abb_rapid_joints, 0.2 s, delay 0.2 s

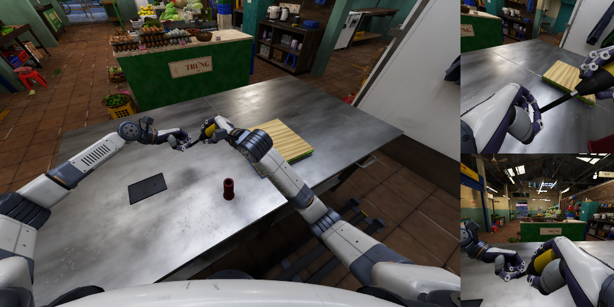R joints 34 12 -41 114 19 -56 57, 557 90 227, 23 71 -66, 91 9 41, 27, tips 15 23 124, 24 65 125, 5 66 125, -10 43 56, -22 42 51. L joints 49 52 -53 89 105 -48 15, 586 173 130, -24 -70 -67, -96 28 5, 0, tips 18 -41 106, 19 -54 107, 7 -45 63, -10 -43 57, -22 -41 52. Torso joints 649. Base. Head 0 48. Camera 129 0 599, 67 0 -74, 0 -100 0
T_ROB_R: MoveAbsJ [34.3,12.2,-40.8,113.6,19.1,-56.4,56.8], vmax, fine, tool0;
T_ROB_R: g_MoveTo 26.9;
T_ROB_R: Set_thumb [15.2,23.4,123.9];
T_ROB_R: Set_index [23.7,64.8,125.3];
T_ROB_R: Set_middle [5.4,66.0,125.3];
T_ROB_R: Set_ring [-10.1,43.5,55.8];
T_ROB_R: Set_little [-21.6,41.6,51.0];
T_ROB_L: MoveAbsJ [49.1,52.4,-53.4,88.7,105.1,-47.9,14.9], vmax, fine, tool0;
T_ROB_L: g_MoveTo 0.0;
T_ROB_L: Set_thumb [17.8,-40.6,106.1];
T_ROB_L: Set_index [19.4,-53.6,107.5];
T_ROB_L: Set_middle [6.7,-44.8,63.3];
T_ROB_L: Set_ring [-10.2,-42.7,56.8];
T_ROB_L: Set_little [-21.7,-41.3,51.5];
Set_torso [649.5];
Set_base [0.0,0.0,0.0];
Set_head [0.0,47.9];

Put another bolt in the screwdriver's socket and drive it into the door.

T_ROB_R: MoveAbsJ [34.3,12.1,-40.8,113.7,19.0,-56.4,56.8], vmax, fine, tool0;
T_ROB_R: g_MoveTo 11.7;
T_ROB_R: Set_thumb [18.0,53.3,113.9];
T_ROB_R: Set_index [21.7,53.4,121.6];
T_ROB_R: Set_middle [6.1,54.5,120.5];
T_ROB_R: Set_ring [-10.2,43.6,55.6];
T_ROB_R: Set_little [-20.9,40.8,51.8];
T_ROB_L: MoveAbsJ [48.4,52.2,-53.1,87.7,105.7,-48.0,13.2], vmax, fine, tool0;
T_ROB_L: g_MoveTo 0.2;
T_ROB_L: Set_thumb [19.4,-43.8,104.2];
T_ROB_L: Set_index [20.0,-49.6,104.9];
T_ROB_L: Set_middle [6.7,-44.8,64.2];
T_ROB_L: Set_ring [-10.3,-42.8,56.9];
T_ROB_L: Set_little [-21.3,-41.2,51.7];
Set_base [0.1,-0.1,0.0];
